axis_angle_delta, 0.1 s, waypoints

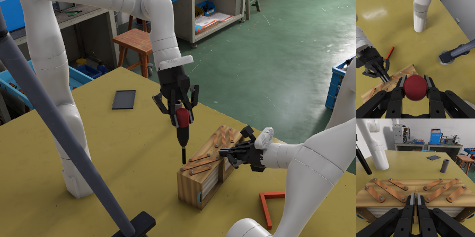R 388 -31 144, -13 92 -37, 99 14 0, 4. L 256 33 330, -20 -46 -87, -92 40 0, 35. Camera -348 -544 945, 57 56 -60, 68 -73 -4

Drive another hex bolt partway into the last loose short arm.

right position: -0.1 -0.1 -0.4; rotation: -0.85 -0.26 0.45 0.9; gripper: 0.7
left position: 0.3 -2.7 1.0; rotation: -0.33 0.71 -0.63 0.2; gripper: 2.1
